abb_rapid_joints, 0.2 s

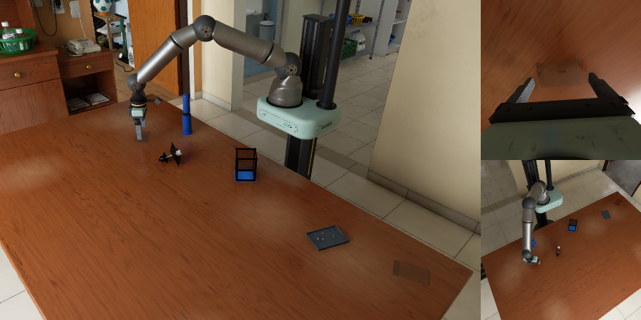R joints 34 61 -2 73 2 46 1, 557 -370 34, 0 0 -100, 61 79 0, 110. Torso joints 536. Base. Camera 1293 1028 848, -59 -61 -53, -73 68 4
MoveAbsJ [34.4,60.7,-1.9,73.3,2.1,46.1,1.0], vmax, fine, tool0;
g_MoveTo 110.0;
Set_torso [536.5];
Set_base [0.0,0.0,0.0];

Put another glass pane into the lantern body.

MoveAbsJ [34.5,62.1,-1.9,72.8,2.2,45.1,1.0], vmax, fine, tool0;
Set_base [0.0,-0.2,0.0];
